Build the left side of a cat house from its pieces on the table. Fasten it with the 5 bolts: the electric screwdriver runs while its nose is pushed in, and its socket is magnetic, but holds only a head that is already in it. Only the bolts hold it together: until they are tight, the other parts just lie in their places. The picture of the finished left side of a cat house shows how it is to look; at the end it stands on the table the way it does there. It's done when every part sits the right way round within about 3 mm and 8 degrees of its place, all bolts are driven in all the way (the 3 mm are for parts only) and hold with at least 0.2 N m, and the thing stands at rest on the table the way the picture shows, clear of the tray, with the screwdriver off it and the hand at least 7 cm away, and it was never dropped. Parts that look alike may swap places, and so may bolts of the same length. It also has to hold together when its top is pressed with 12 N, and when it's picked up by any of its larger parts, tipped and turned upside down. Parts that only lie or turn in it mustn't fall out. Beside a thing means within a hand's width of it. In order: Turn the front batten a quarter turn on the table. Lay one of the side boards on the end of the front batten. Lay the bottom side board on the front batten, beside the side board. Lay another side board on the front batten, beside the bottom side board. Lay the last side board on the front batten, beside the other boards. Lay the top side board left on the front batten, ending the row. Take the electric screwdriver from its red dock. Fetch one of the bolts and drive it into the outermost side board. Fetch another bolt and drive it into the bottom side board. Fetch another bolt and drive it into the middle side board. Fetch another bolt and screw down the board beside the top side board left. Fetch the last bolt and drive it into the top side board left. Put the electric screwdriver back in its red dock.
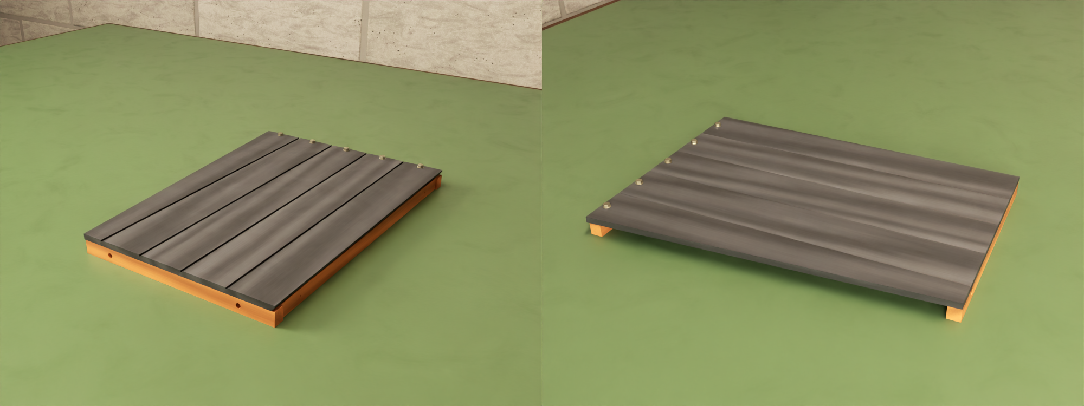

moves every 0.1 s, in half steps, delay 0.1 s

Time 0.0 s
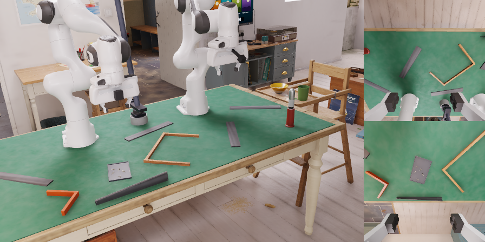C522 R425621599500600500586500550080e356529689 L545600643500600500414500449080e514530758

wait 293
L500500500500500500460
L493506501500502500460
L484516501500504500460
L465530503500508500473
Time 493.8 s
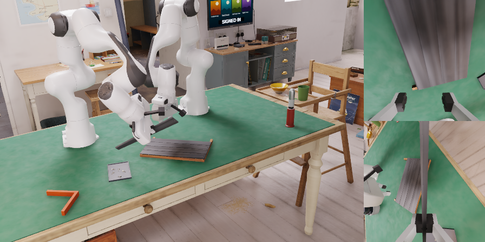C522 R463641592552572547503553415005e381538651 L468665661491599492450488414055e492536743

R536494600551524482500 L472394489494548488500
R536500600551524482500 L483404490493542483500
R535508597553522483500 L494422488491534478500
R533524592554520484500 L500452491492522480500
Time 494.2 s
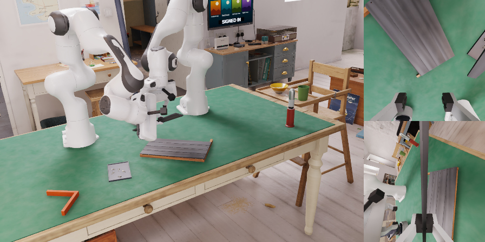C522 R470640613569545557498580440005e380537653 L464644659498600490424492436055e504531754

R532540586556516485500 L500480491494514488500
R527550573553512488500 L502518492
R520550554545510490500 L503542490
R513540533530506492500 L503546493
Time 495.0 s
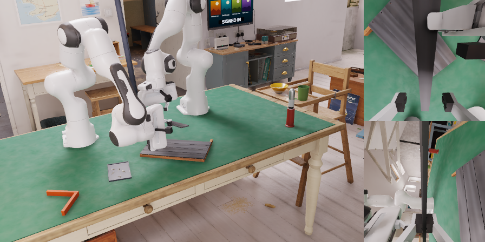C522 R478653633580505560504599486005e391547643 L464648656505599486418497443055e501532751

hold
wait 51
L501508498
L501520494
L502532492
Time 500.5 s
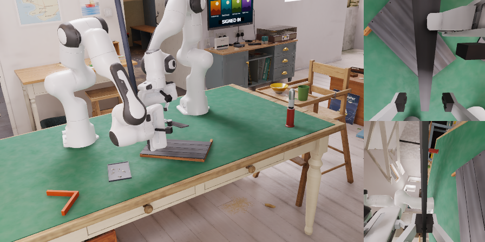C522 R478653633580505560504599486005e391547643 L464648656505599486418496443055e500532751

L504536491
L503532493
L502524496
L501512498
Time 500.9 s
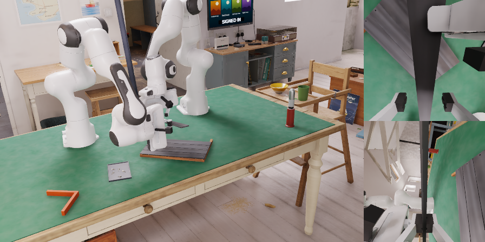C522 R478653633580505560504599486005e391547643 L465655654505599487418497443055e496534746

hold
hold
hold
L500500500
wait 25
L500500500500500500496
hold
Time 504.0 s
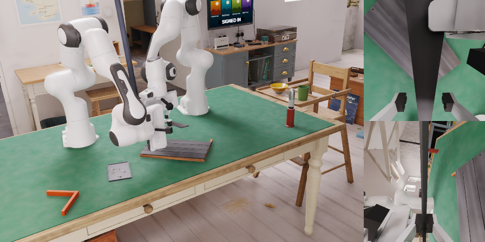C522 R478653633580505560504599486005e391547643 L465657654505599487418497443055e495535745

hold
L500500500500500500496
hold
L500500500500500500496
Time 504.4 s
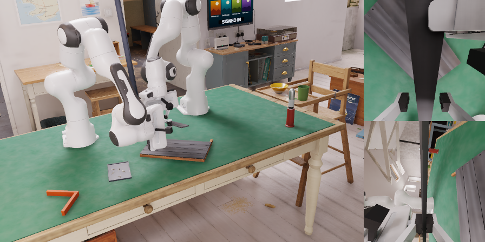C522 R478653633580505560504599486005e391547643 L465657654505599487418497443047e495535745

hold
L500500500500500500496
hold
L500500500500500500496
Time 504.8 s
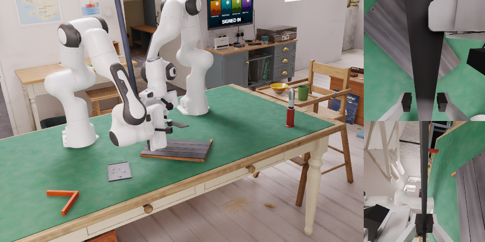C522 R478653633580505560504599486005e391547643 L465657654505599487418497443039e495535745

hold
L500500500500500500496
hold
L500500500500500500496
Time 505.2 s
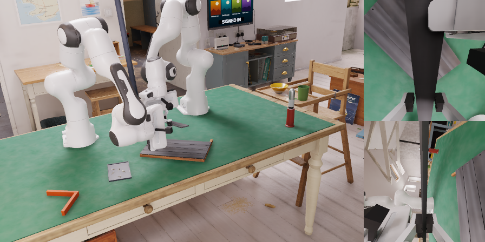C522 R478653633580505560504599486005e391547643 L465657654505599487418497443031e495535745

hold
L500500500500500500496
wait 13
R500500500500500500525
hold
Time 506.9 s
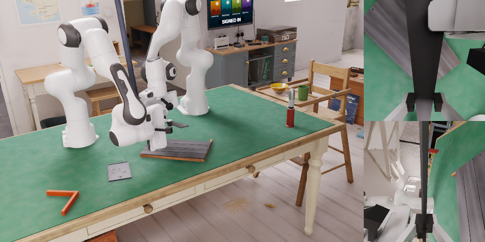C522 R478653633580505560504599486005e391547643 L465657654505599487418497443028e495535745

hold
hold
hold
hold
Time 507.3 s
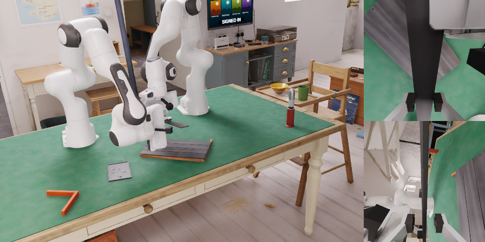C522 R478653633580505560504599486030e391547643 L465657654505599487418497443028e495535745

R496500498
R493498497
R487498489
R479498483
R471500477
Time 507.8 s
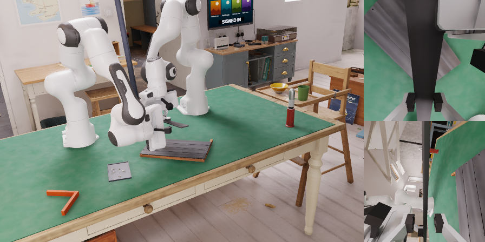C522 R477653632580505560504599486030e391547642 L465657654505599487418497443028e495535745

R464500474
R466500475
R476500482
R489500490
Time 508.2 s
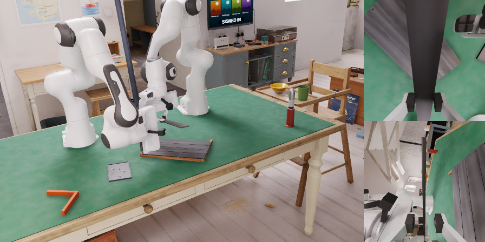C522 R470653627580505560504599486030e388546641 L465657654505599487418496443028e495535745

R495500496
hold
hold
hold
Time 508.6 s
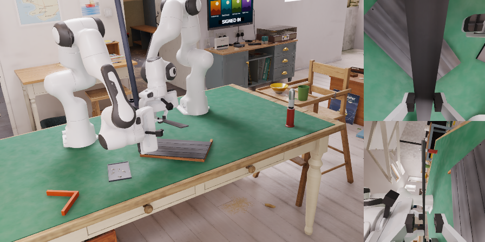C522 R468653626580505560504599486030e387546640 L465657654505599487418497443028e495535745

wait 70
R494500495 L505506498500496500500
R484500488500498500500 L511514496499490502500
R472498480487496498500 L519528498499478506500
R464496478471492500500 L527542504500468509500
R464494478453488500500 L533554525500456509500e480510486
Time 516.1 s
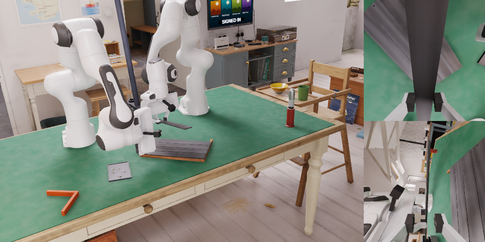C522 R465653624579507561505598483030e386546640 L467660653504599487423495436028e494536744

R467494482440484500500 L532558544501446512500
R469494485434482499500 L528554558500440513500
R471496486431480500500 L525550563501440512500
R469496485433476501500 L516546554503452508500
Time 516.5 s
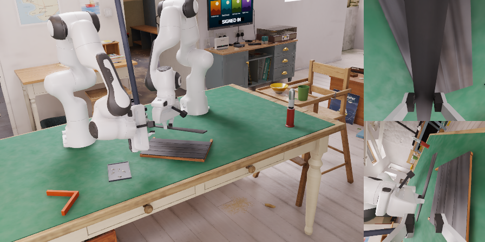C522 R458651620573530561509584447030e381540648 L474671661500599488453489412028e491538741

R468496484435472502500 L510544540502468505500
R468496484436468504500 L505544522501484503500
R470496483437464505500 L502544510501494503500
R470496483441460507500 L501538503
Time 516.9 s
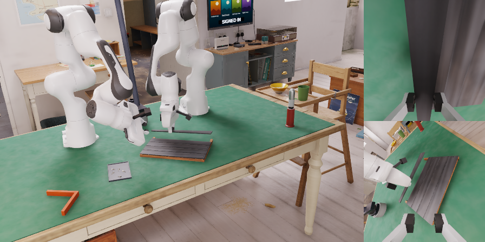C522 R451651616562558553523551417030e374534658 L476681670498599488479488403028e488540738

R468498484443458508500 L500528500
R468496483446454511500 L500514500
R467494482447452514500 L500506500
R466494483450450516500
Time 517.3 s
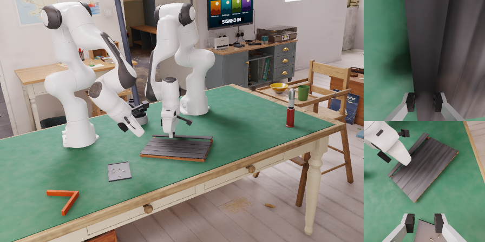C522 R444650613544580540548516414030e370531665 L476687670498599489479489403028e487544732

R468494484454448518500
R468496484459446520500
R467494482461444521500
R468496483465446523500
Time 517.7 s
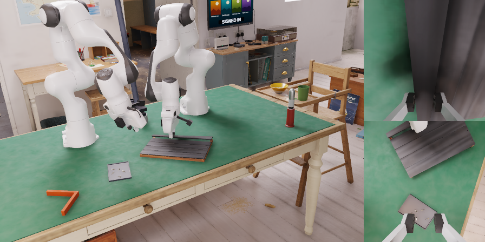C522 R437649609522595523577497436030e366530671 L476687670498599489479489403028e487544732

R472494484466448524500
R479494488473460518500
R486494493481474511500
R493498497490488506500
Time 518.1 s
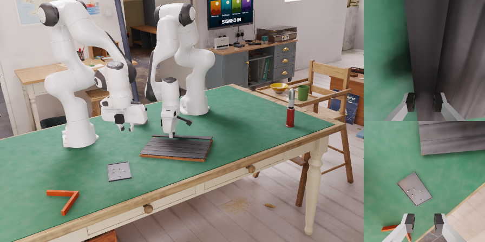C522 R431647606503600504595499468030e363529674 L476687670498599489479489403028e487544732

R496500498496496503500
hold
hold
hold
